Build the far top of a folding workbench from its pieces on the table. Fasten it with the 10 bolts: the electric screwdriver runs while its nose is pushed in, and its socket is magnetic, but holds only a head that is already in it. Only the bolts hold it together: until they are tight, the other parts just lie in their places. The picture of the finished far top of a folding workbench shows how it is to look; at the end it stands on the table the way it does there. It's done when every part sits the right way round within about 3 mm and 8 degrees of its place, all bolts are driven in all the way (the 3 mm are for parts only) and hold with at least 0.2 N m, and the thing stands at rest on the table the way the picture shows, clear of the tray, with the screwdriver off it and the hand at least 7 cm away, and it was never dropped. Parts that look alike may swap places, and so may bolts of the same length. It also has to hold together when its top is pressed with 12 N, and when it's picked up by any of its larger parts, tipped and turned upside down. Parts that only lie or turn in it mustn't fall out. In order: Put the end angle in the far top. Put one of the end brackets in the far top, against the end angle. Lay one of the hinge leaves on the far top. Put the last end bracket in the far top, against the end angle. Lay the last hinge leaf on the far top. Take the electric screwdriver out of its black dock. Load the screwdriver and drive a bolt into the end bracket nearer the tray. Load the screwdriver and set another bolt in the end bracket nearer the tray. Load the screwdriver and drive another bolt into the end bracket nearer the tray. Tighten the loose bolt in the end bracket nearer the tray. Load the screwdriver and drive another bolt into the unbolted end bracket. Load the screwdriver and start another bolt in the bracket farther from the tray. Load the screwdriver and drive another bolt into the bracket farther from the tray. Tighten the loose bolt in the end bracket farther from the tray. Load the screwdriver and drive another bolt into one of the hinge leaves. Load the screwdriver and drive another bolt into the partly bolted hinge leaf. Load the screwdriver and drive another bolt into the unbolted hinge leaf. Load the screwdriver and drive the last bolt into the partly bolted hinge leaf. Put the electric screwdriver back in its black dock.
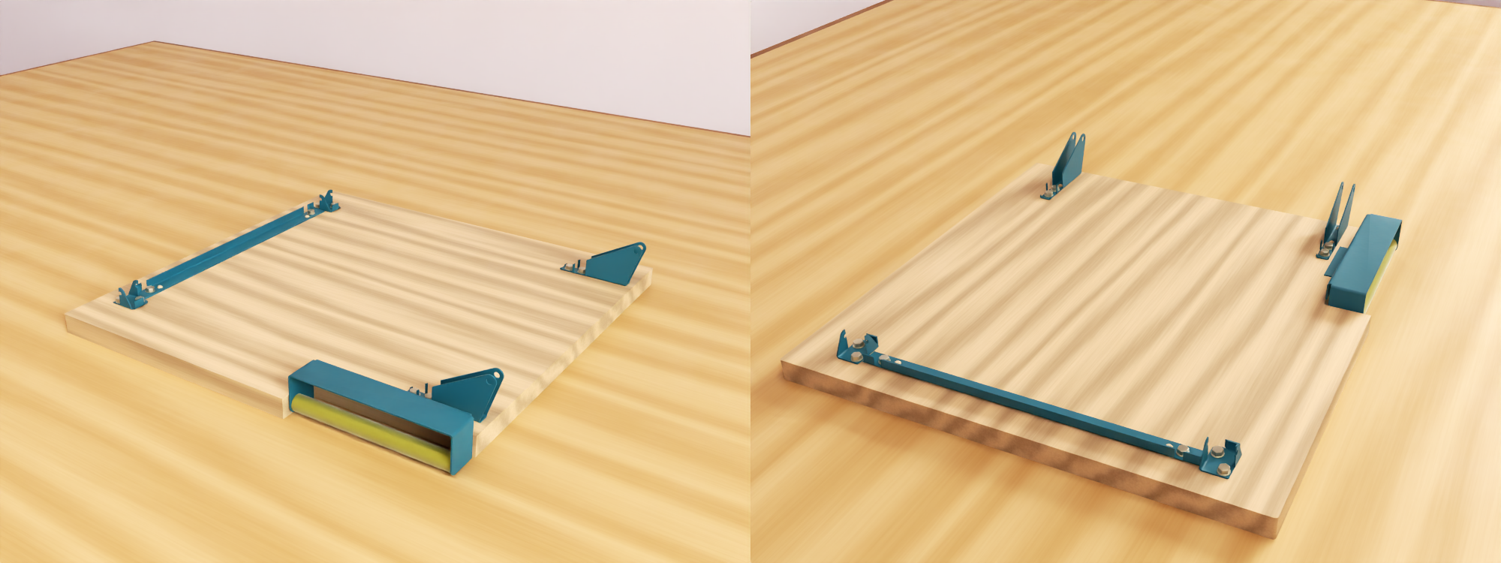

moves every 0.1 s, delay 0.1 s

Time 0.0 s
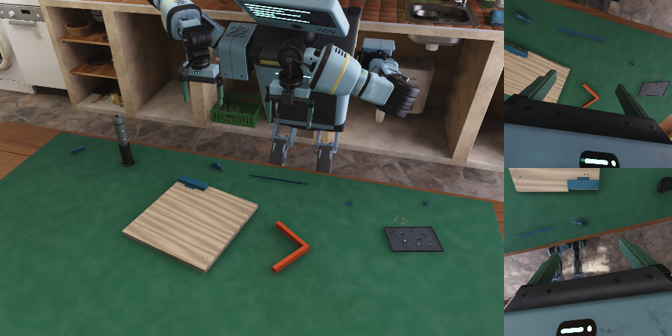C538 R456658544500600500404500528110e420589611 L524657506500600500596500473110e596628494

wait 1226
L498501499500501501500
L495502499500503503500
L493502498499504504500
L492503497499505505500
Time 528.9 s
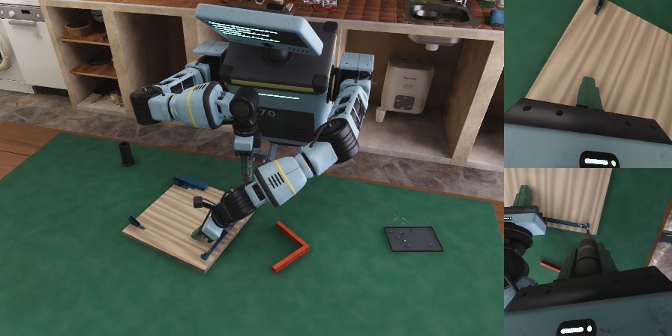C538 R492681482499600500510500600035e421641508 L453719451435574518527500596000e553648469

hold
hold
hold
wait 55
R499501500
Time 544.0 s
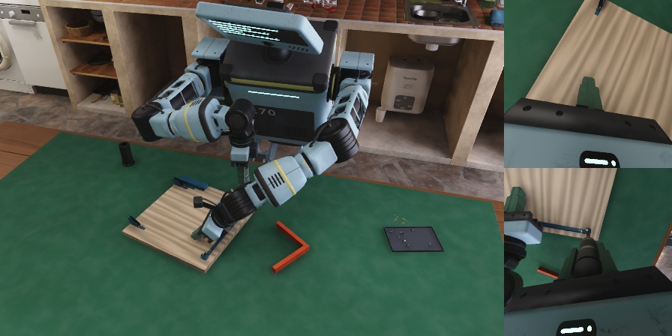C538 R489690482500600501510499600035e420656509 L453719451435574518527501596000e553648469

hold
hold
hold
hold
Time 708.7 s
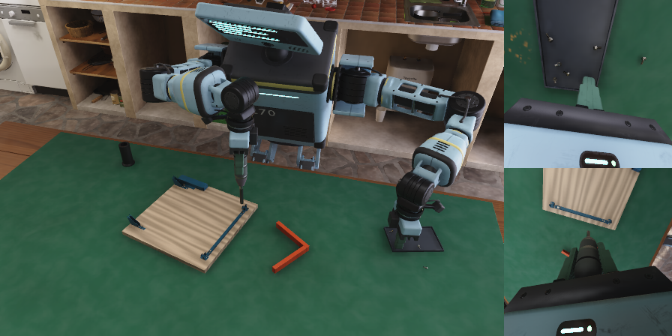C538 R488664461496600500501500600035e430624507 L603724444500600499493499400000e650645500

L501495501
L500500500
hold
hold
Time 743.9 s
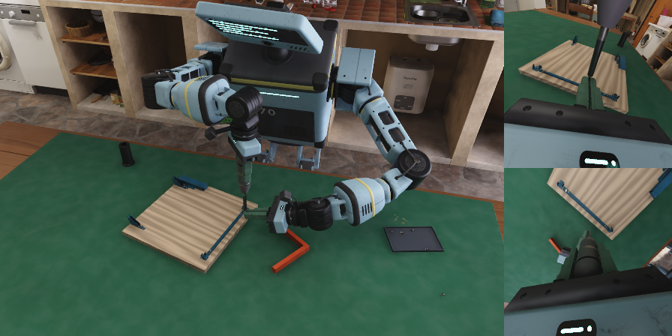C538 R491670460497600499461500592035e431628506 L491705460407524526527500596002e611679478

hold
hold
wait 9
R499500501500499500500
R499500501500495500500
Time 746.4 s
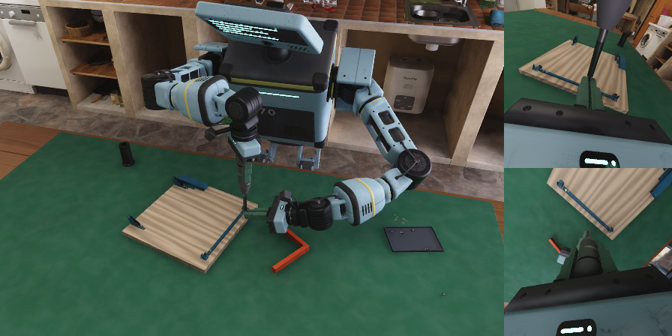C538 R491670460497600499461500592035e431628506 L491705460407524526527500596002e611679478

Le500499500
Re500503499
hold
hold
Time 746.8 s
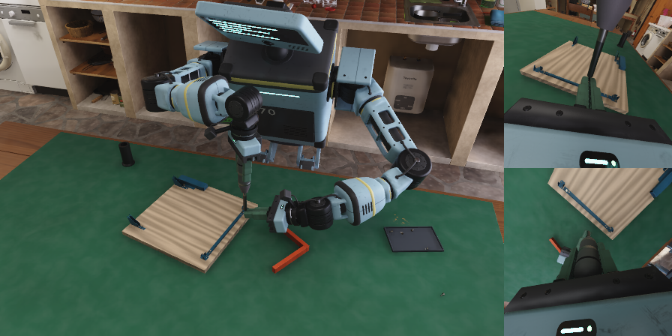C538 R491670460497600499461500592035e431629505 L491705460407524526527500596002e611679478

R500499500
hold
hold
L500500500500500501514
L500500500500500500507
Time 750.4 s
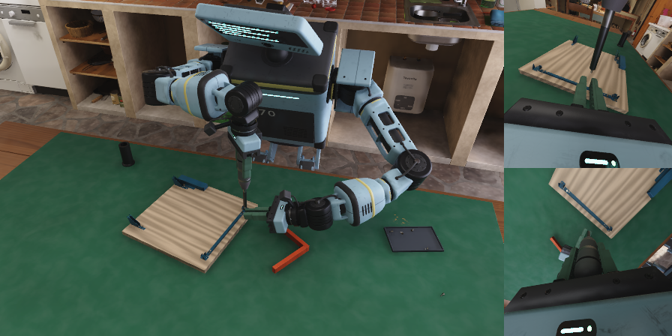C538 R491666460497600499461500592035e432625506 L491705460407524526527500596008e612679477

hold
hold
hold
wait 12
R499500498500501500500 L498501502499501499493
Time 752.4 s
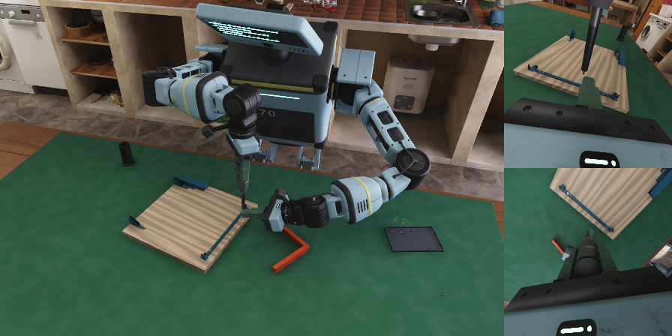C538 R489668457497600499465500593035e432626506 L488706463410532529532503595000e608676474

R471510473500515500500 L470512529487519478500
R469512470500517500500 L471513528488520478500
R469513468499517500500 L474511525490520480500
R472513471499515500500 L480511519494516485500e447482499
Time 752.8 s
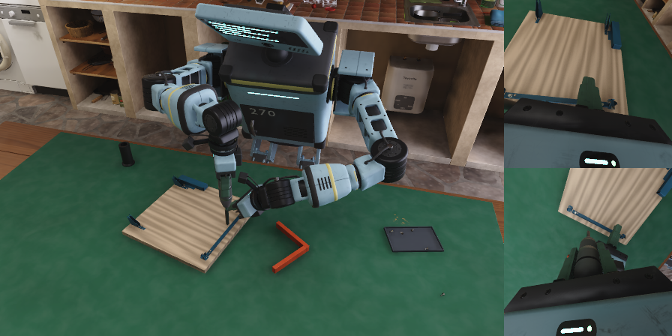C538 R477672445497600501486499599035e432629505 L476711474434562542557506582000e586660466

R475512476500513501500 L488512513497511491500
R481510481500510501500 L495512507498506496500
R488509487499507500500 L498510502
R494509493499504500500 L499508500
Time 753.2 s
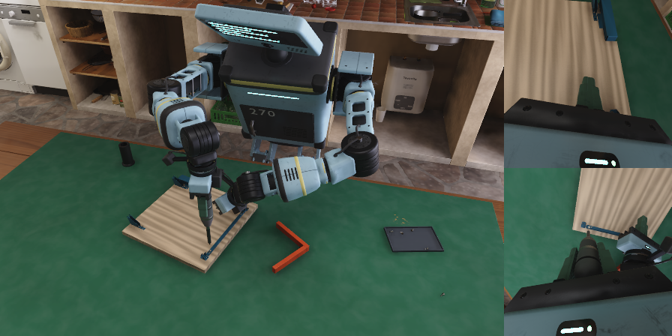C538 R465678434496600501506499600035e435633503 L470716480453574548572500570000e569657466

R498507498 L500505501
R501503500 L501503501
R501500500 L501503501
hold
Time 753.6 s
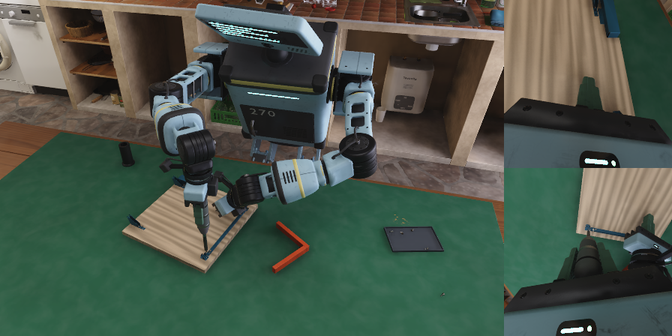C538 R464682433496600501510500599035e436635503 L469719480453574548572501570000e569658466

L500502500
L500502500
L500503500500500499500
hold
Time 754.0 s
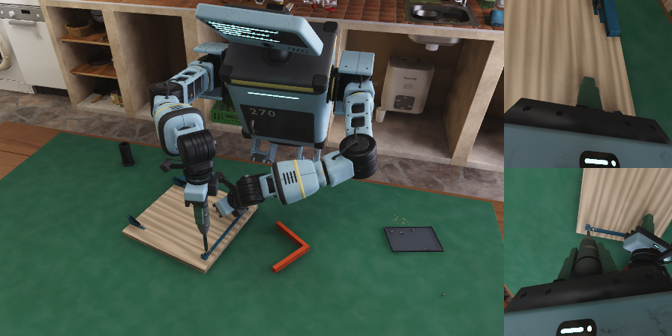C538 R464682433496600500510500600035e436635503 L469719480453574548572500570000e569658466

hold
hold
hold
hold
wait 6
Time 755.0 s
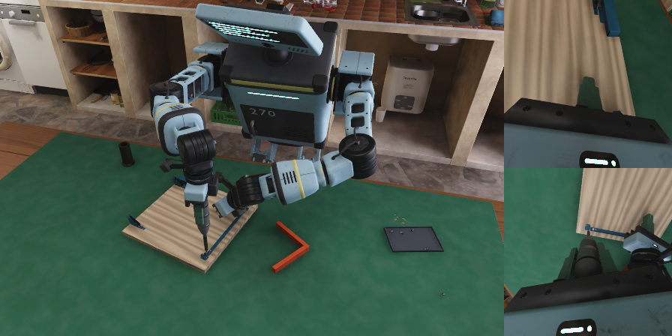C538 R464682433496600501510500600035e436635503 L469719480453574548572500570000e569658466

hold
hold
hold
hold
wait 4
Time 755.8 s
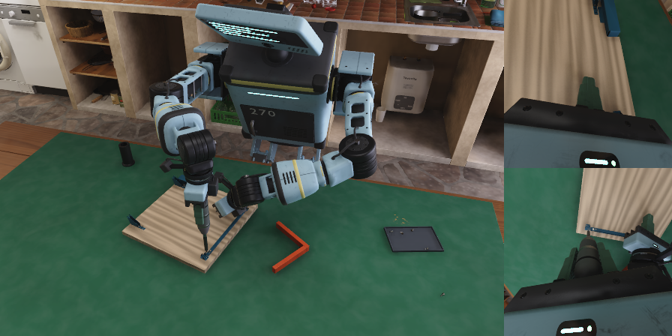C538 R464682433496600500510500600035e436635503 L469719480453574548572500570000e569658466

hold
hold
hold
hold
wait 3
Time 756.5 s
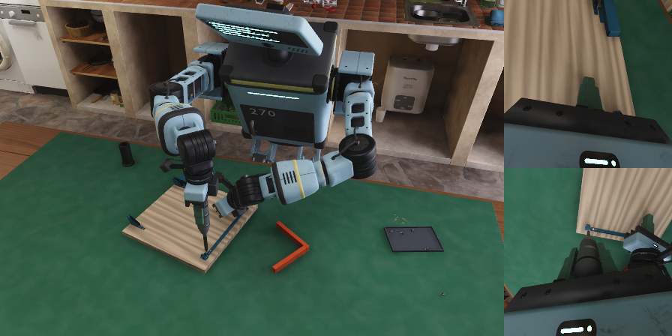C538 R464682433496600501510500600035e436635503 L469719480453574548572500570000e569658466

hold
hold
hold
hold
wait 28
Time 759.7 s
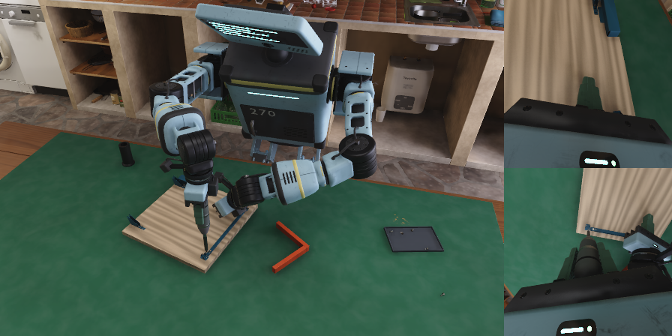C538 R464682433496600501510500600035e436635503 L469719480453574548572500570000e569658466

hold
hold
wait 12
R500500500
R500501500
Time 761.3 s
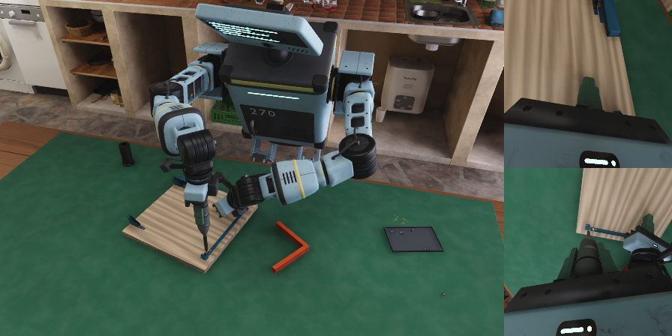C538 R464682433496600501510500600035e436635503 L469719480453574548572500570000e569658466

R499503500
R499506499
R500508499
R500508499
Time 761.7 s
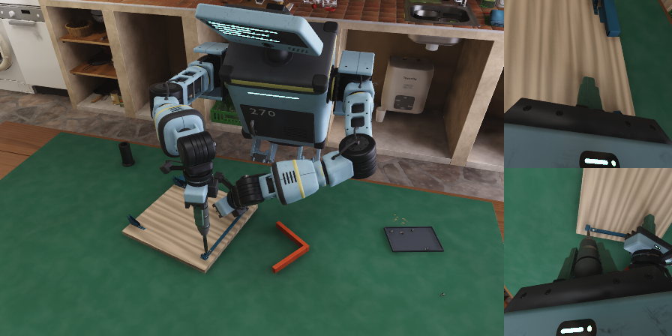C538 R464683432496600501510500600035e436636503 L469719480453574548572500570000e569658466

R500507500
R499505500
R499503500
R500502500
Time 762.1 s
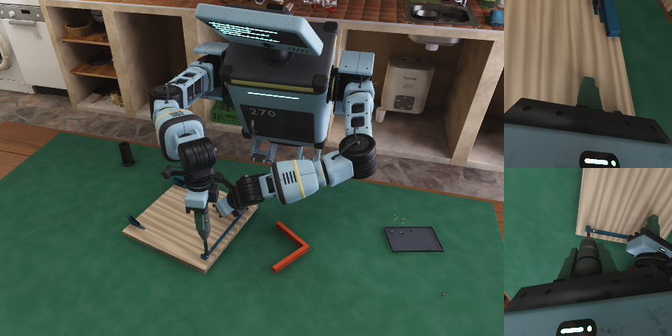C538 R464687432496600500510500600035e435638503 L469719480453574548572500570000e569658466

R500501501
hold
hold
hold
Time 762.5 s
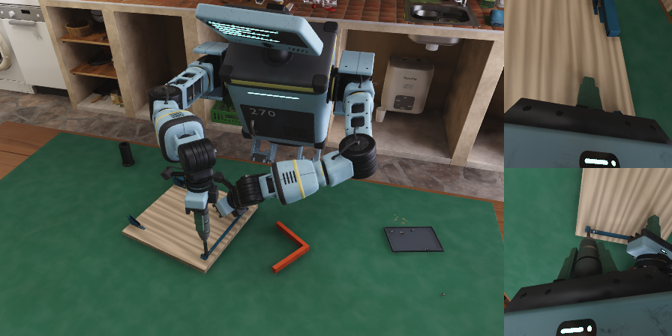C538 R464688433496600500510500600035e435638503 L469719480453574548572500570000e569658466

hold
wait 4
R501500500
hold
R500500500
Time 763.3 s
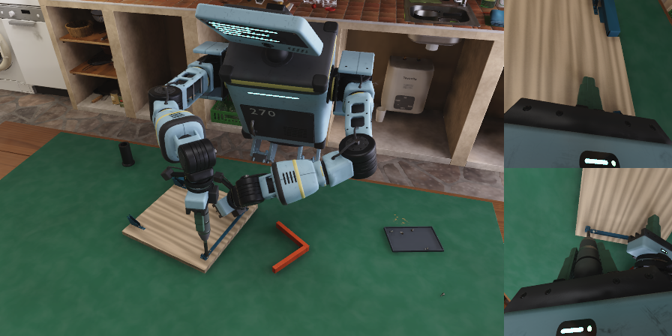C538 R464688433496600500510500600035e435638503 L469719480453574548572500570000e569658466

R499500500
hold
R500500499
R501500499
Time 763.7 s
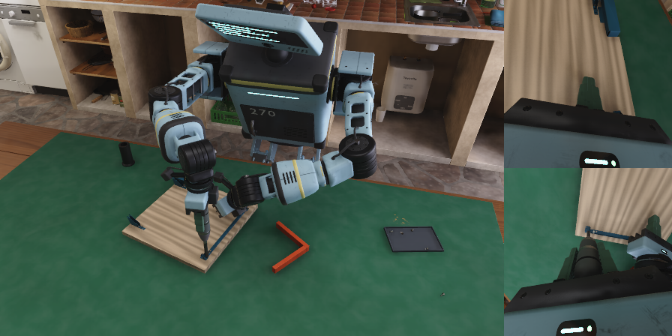C538 R464688433497600500510500600035e435638503 L469719480453574548572500570000e569658466

R501500500
R501500501
R500500501
R499500501
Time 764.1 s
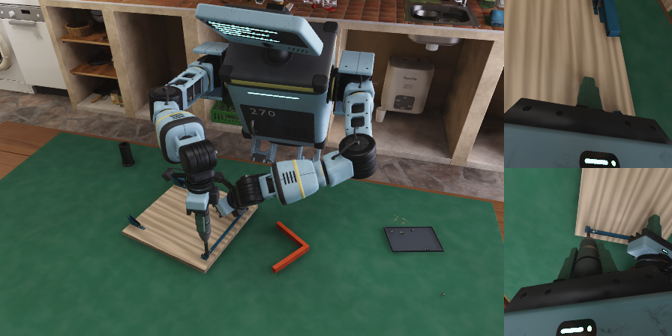C538 R464689433496600500510500600035e435638503 L469719480453574548572500570000e569658466

R499500500
hold
R500501500
hold
hold
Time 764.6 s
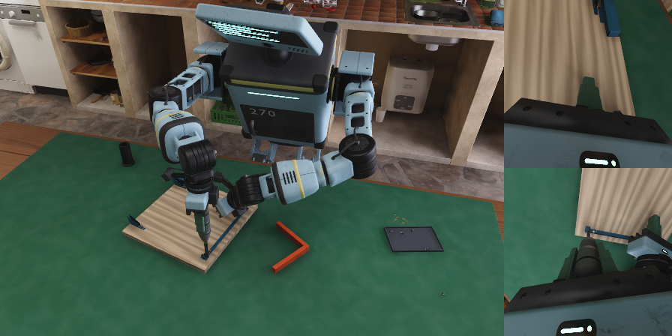C538 R464689433497600500510500600035e434638503 L469719480453574548572500570000e569658466

hold
hold
hold
Re501505499
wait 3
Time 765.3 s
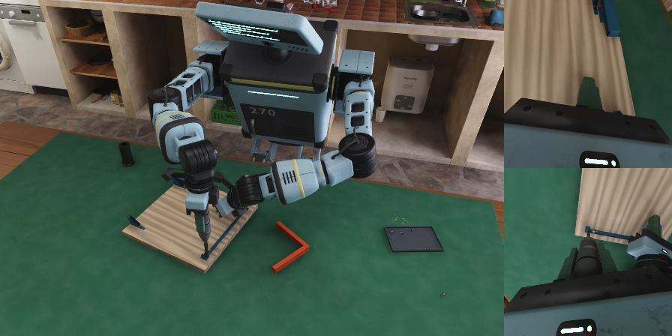C538 R464689433497600500510500600035e435639503 L469719480453574548572500570000e568658466

R500502499
R499503499
R500504499
hold
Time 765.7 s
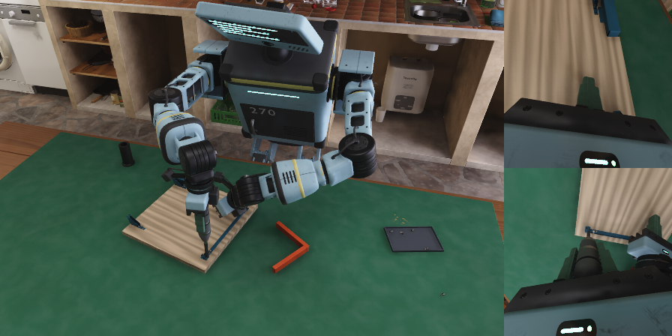C538 R464689433497600501510500600035e435640503 L469719480453574548572500570000e568658466

hold
R499503500
hold
hold
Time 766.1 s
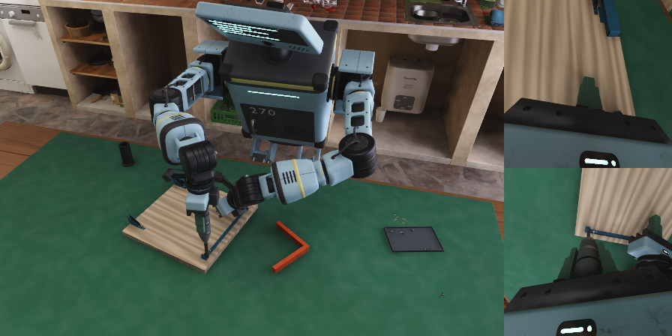C538 R464689433497600500510500600035e435640503 L469719480453574548572500570000e568658466

hold
hold
hold
hold
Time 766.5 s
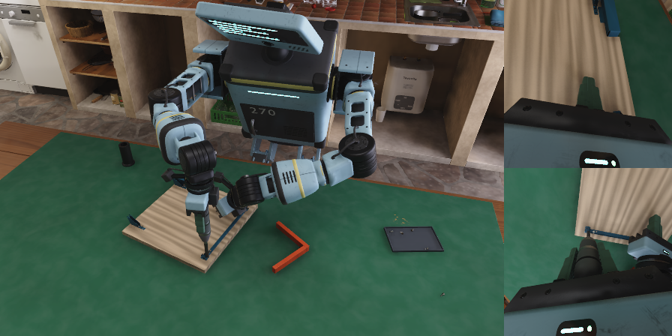C538 R464689433497600500510500600035e435640503 L469719480453574548572500570000e568658466

hold
hold
hold
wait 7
R499500500
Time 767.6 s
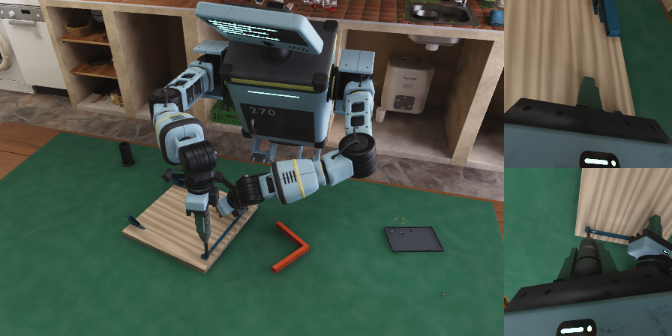C538 R464689433497600500510500600035e435640503 L469719480453574548572500570000e568658466

R499496500
R499490500
R499484501
R500482501
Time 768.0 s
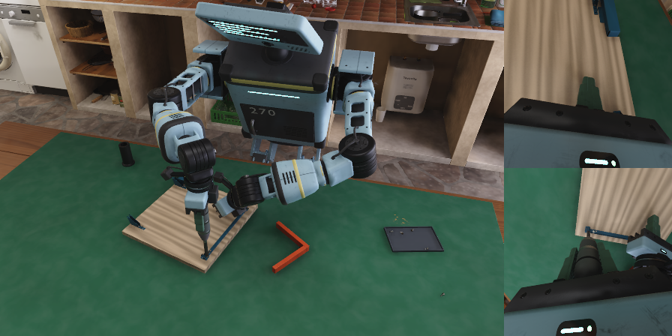C538 R463687433497600501510500600035e435639503 L469719480453574548572500570000e568658466

R500485500
R501489499
R501494499
hold
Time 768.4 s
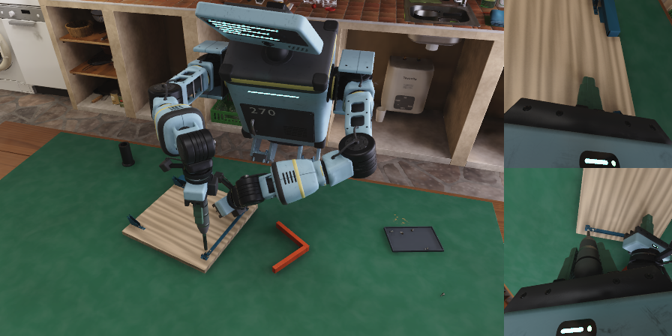C538 R464681433496600501510500600035e435636503 L469719480453574548572500570000e568658466

R500498500
hold
hold
hold
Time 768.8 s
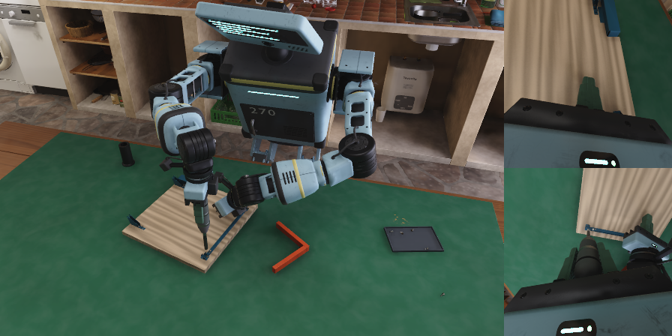C538 R464681433496600501510500600035e436636503 L469719480453574548572500570000e568658466

hold
hold
hold
hold
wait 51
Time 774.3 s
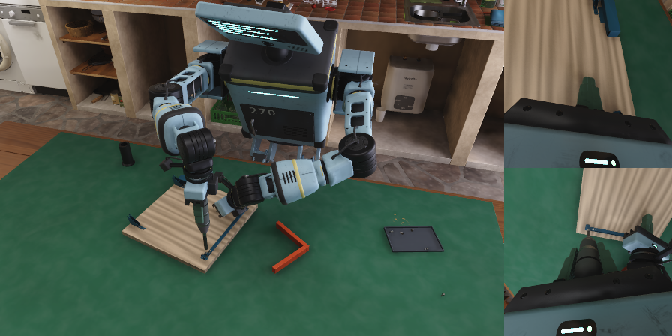C538 R464681433496600501510500600035e436636503 L469719480453574548572500570000e568658466

hold
hold
hold
hold
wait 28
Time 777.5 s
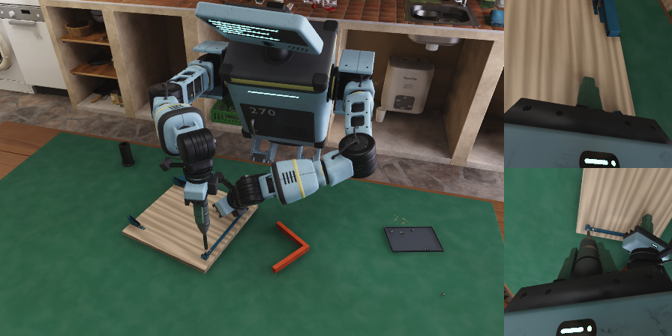C538 R464681433496600501510500600035e436636503 L469719480453574548572500570000e568658466

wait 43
L500503501500500500514
L500498501500500500509
L500492501
L500480500
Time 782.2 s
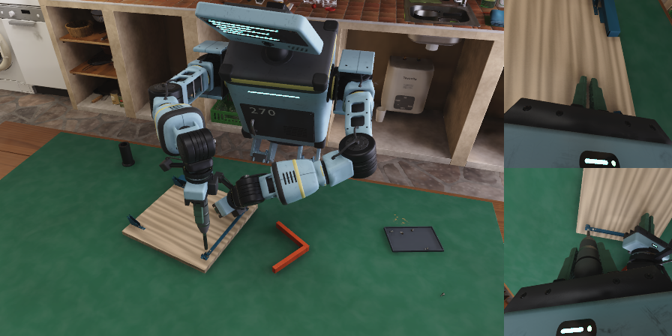C538 R464681433497600501510500600035e436636503 L469719481453574548572500570008e569657466

L502473499500498499500
L508475496502494496500
L515481492505490492500
L526489486508484487500
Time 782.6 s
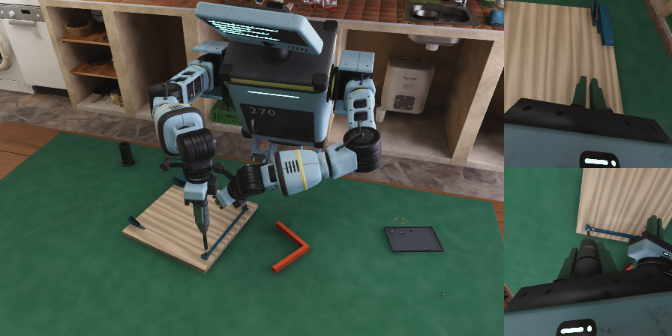C538 R464681433497600500510500600035e436636503 L471710480453575547569498573008e571651465

L535496483510478483500
R503497503 L540500480511474481500e528479499
R507494507500499500500 L541501479511472481500
R512490515500498500500 L542500478511471480500
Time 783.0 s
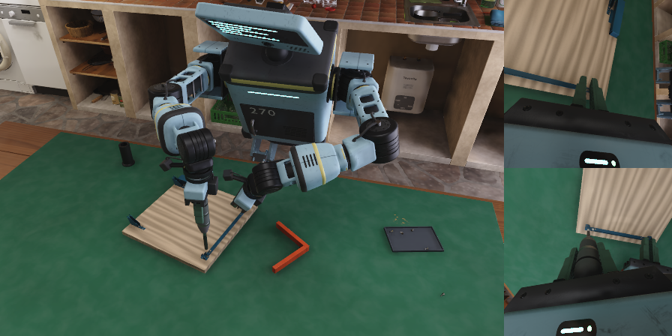C538 R464681433497600501510500600035e435636503 L485707473457579543539473588008e581643464

R519485524500498500500 L542499478510470481500
R525483532500498500500 L542500479510470481500e523479505
R530479535501497500500 L542500479510469481500
R530478535501497500500 L542501478508469482500
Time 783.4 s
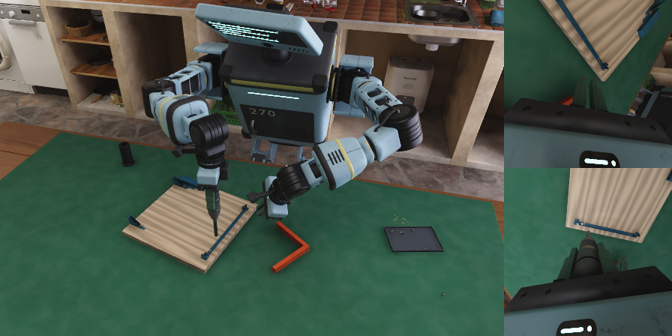C538 R472675443496600500507500600035e430633505 L504707463462584538486454588008e593634466

R529482533501497500500 L543503479508469483500
R524483526e501485504 L540500478508468484500
R518487521501499499500e502482504 L539501477507467483500e518494507
R512491514500499500500 L540501477507467484500e521501506
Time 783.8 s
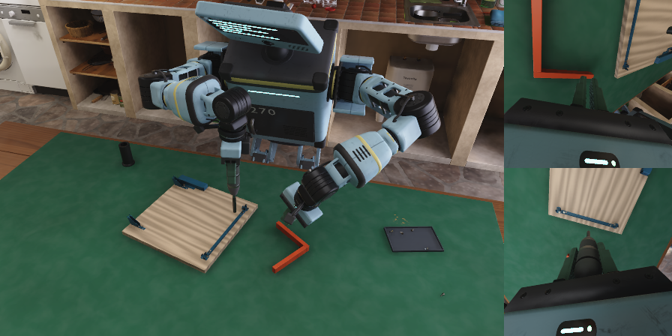C538 R484667457496600500503500600035e429627507 L523707453467589532436454562008e603628469

R508493507500499500500 L540499476506467485500e523505506
R505498502 L542502476506467485500e521506507
R502500500 L542503476505467486500e518505507
L543502477504466486500e520508508
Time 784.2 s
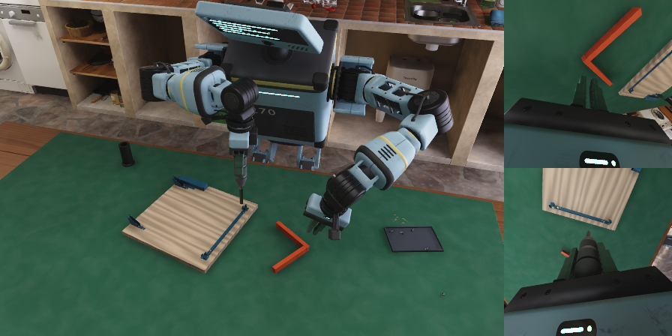C538 R488665461496600501501500600035e430624507 L541708443474593526406469516008e612629472

Re499495501 L544500477504465487500
L545502478504465488500e518506507
L543502478502465488500
L543505480503465488500e514508507
